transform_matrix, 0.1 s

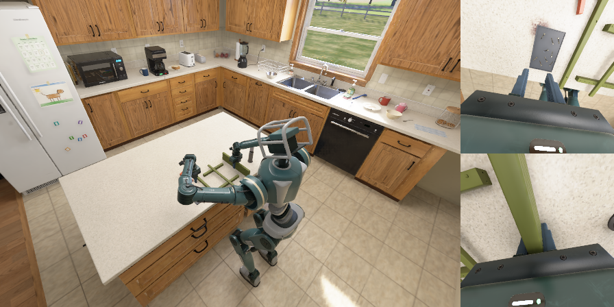R 501 -141 22, 0 0 -100, 2 -100 0, 17. L 460 306 171, 0 0 -100, 2 -100 0, 34. Base. Camera -353 779 1183, 55 -55 -63, -68 -73 4
right matrix: 1.000 0.018 0.000 0.501 0.018 -1.000 0.001 -0.141 0.000 -0.001 -1.000 0.022; gripper: 0.017
left matrix: 1.000 0.021 -0.003 0.460 0.021 -1.000 0.000 0.306 -0.003 0.000 -1.000 0.171; gripper: 0.034
base: 0.000 0.000 0.000

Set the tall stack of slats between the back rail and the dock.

right matrix: 1.000 0.019 0.002 0.501 0.019 -1.000 0.001 -0.141 0.002 -0.001 -1.000 0.017; gripper: 0.000
left matrix: 1.000 0.021 -0.003 0.459 0.021 -1.000 0.000 0.306 -0.003 0.000 -1.000 0.171
